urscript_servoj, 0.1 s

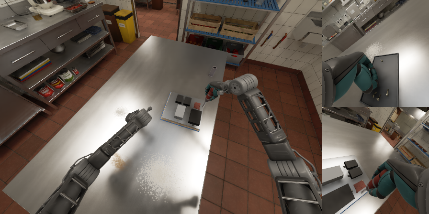R joints 42 42 -29 93 48 -77 14, 632 -297 952, -3 1 -100, 98 20 -3, 27, tips 15 24 124, 23 65 125, 6 66 125, -10 43 55. L joints 32 19 -49 87 -2 -108 103, 542 190 760, 1 2 -100, -39 -92 -2, 0, tips 17 -40 107, 19 -53 109, 6 -43 74, -10 -40 66. Torso joints 327. Base. Head 0 58. Camera 228 0 1476, 52 0 -85, 0 -100 0
servoj([0.7372, 0.7392, -0.5079, 1.6303, 0.8406, -1.3513, 0.2416]) # right
rq_move(183) # right
set_thumb([0.015, 0.024, 0.124]) # right
set_index([0.023, 0.065, 0.125]) # right
set_middle([0.006, 0.066, 0.125]) # right
set_ring([-0.010, 0.043, 0.055]) # right
servoj([0.5499, 0.3229, -0.8511, 1.5206, -0.0388, -1.8780, 1.8053]) # left
rq_move(255) # left
set_thumb([0.017, -0.040, 0.107]) # left
set_index([0.019, -0.053, 0.109]) # left
set_middle([0.006, -0.043, 0.074]) # left
set_ring([-0.010, -0.040, 0.066]) # left
set_torso([0.327])
set_base([0.000, 0.000, 0.0000])
set_head([0.0013, 1.0191])

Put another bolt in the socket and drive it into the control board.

servoj([0.7392, 0.7393, -0.5073, 1.6301, 0.8411, -1.3529, 0.2414]) # right
rq_move(224) # right
set_thumb([0.017, 0.055, 0.113]) # right
set_index([0.021, 0.050, 0.120]) # right
set_middle([0.006, 0.051, 0.119]) # right
set_ring([-0.010, 0.043, 0.056]) # right
servoj([0.5508, 0.3219, -0.8517, 1.5184, -0.0387, -1.8768, 1.8055]) # left
set_thumb([0.018, -0.043, 0.104]) # left
set_index([0.020, -0.050, 0.106]) # left
set_middle([0.006, -0.043, 0.072]) # left
set_ring([-0.010, -0.040, 0.064]) # left
set_head([0.0012, 1.0201])
